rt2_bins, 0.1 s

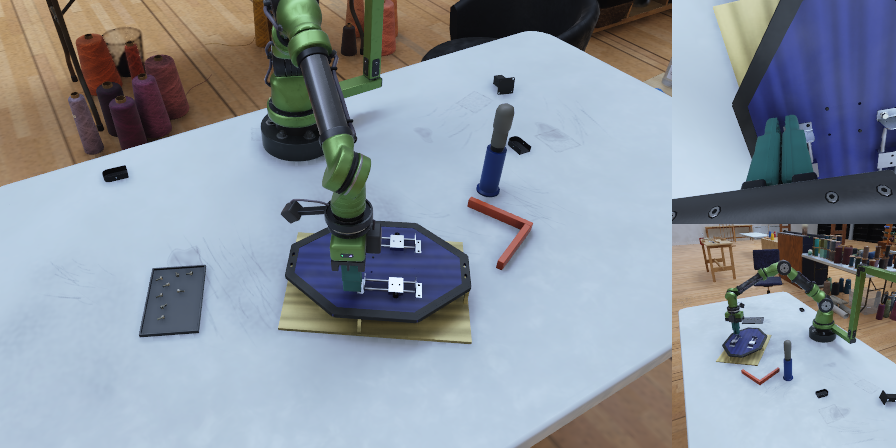R 495 -150 78, 2 4 -100, -82 57 1, 6. Camera 1015 -469 768, -64 36 -68, 49 87 -1

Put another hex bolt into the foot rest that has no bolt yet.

0 127 129 126 128 128 128 255
